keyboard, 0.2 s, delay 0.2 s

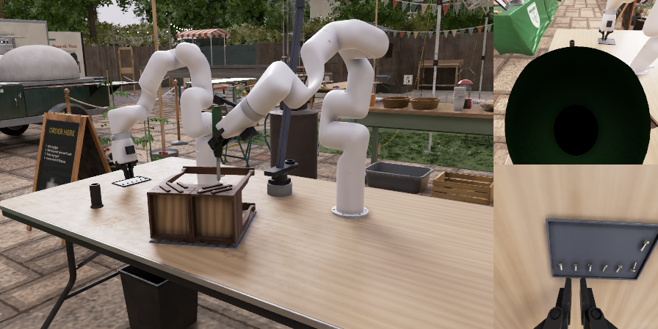R -532 489 1929, 15 98 -12, 62 0 78, 11. L -88 246 1330, -64 63 44, 57 0 82, 29. Camera 544, -1 23 97, 100 3 0

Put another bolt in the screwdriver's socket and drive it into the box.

L> f4 x29
